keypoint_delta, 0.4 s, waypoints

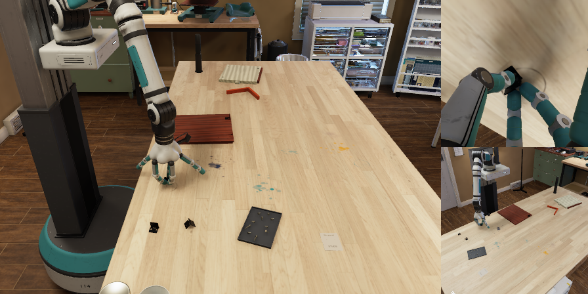R -180 725 997, 0 100 0, -13 0 -99, 12, tips 0 -13 147, 113 -36 129, 8 12 147, -9 12 147, -112 -37 129. Base. Camera 1505, 0 52 86, 100 0 0

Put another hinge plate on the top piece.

R500500500498500488502500512t500509500i499500501m494491502r505494500l500500500 B500500500
